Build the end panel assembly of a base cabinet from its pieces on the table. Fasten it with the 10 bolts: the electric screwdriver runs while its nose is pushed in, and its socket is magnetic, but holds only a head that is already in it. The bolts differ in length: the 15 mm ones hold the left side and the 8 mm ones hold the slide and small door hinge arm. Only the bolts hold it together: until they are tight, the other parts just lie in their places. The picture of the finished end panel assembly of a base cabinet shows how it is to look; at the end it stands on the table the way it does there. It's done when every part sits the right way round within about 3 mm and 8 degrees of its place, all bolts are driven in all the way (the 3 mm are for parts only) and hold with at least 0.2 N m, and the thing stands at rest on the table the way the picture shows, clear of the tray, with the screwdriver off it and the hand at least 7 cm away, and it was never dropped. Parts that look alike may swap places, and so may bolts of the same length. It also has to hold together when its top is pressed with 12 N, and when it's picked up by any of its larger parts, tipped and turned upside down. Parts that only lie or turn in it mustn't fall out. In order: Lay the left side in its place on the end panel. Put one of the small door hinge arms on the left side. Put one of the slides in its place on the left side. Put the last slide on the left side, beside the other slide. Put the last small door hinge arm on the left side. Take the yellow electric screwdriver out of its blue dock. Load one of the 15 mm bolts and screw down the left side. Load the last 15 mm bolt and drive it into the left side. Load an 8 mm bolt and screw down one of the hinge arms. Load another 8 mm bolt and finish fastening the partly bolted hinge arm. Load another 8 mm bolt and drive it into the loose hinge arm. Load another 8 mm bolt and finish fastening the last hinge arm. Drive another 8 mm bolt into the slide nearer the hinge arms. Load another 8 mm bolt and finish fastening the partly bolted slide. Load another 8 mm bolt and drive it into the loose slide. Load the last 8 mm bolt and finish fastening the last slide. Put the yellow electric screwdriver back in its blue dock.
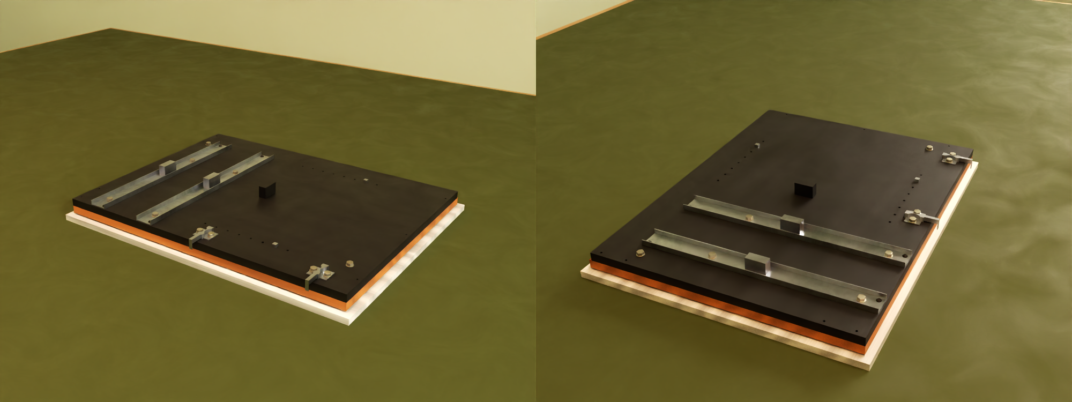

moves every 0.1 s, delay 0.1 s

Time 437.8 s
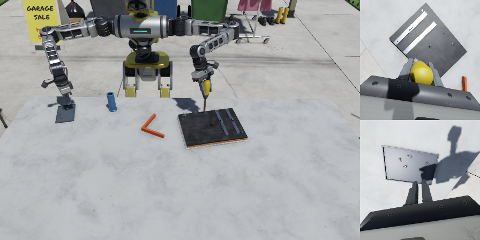C541 R346734547500600500458500591010e318664612 L536705531526593473429500430037e570651600

R501502502500527500500
R501502501500517500500
R501501501501507500500
R501501501
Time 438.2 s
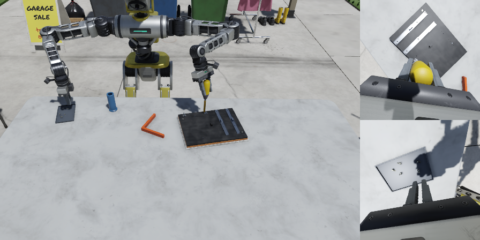C541 R347735548500600500490500599010e318664612 L536705531526593473429500430037e570651600

R501502500500500500500
hold
hold
hold
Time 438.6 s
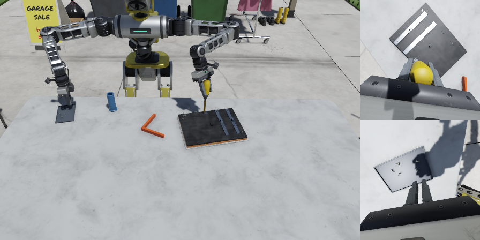C541 R347735548500600501491499600010e318664612 L536705531526593473429500430037e570651600

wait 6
L500501500
L500500500
L500498500
L500497500
L500496500
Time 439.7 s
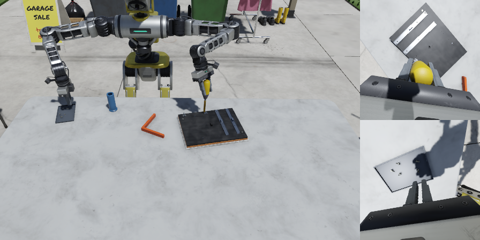C541 R347735548500600501491499600010e318664612 L536704531526593474429500430037e570651600

L500497500
R499500500 L500501500
L500503500
L500503500
